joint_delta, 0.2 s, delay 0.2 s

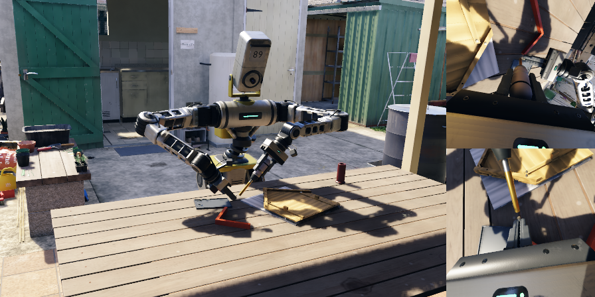R joints 95 71 -118 109 -51 48 -78, 381 -209 58, -1 67 -74, 100 1 0, 2. L joints 90 24 -93 107 -84 47 80, 385 -93 157, 0 -66 -75, 0 -75 66, 32. Torso joints 335. Base. Camera 1786 -891 666, -88 40 -25, 41 91 3

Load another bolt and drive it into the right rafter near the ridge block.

R490497498501499483503498 L496500497500496496499490 T505 B500500500
